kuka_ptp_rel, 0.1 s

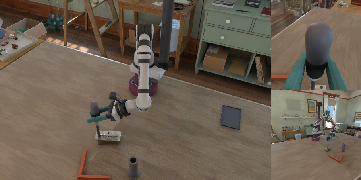R joints -25 42 98 -95 88 -67, 461 -27 953, 31 -85 -43, -94 -34 -1, 34. Camera 989 457 1718, -66 -34 -67, -45 89 -1

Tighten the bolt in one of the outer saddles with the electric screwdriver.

GRIP(0.3)
